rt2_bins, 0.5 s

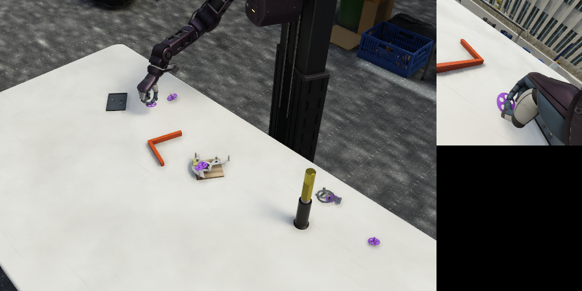R 500 -44 53, 0 22 -98, 88 46 11, 0, tips 14 31 90, 16 46 92, 5 37 59, -8 34 52, -18 33 47. Base. Camera 730 1447 1164, -24 -71 -66, -95 32 1

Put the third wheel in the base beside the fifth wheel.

0 126 118 140 118 121 96 255 128 128 128 128 128 128 128 128 128 128 128 128 128 128 128 128 128 128
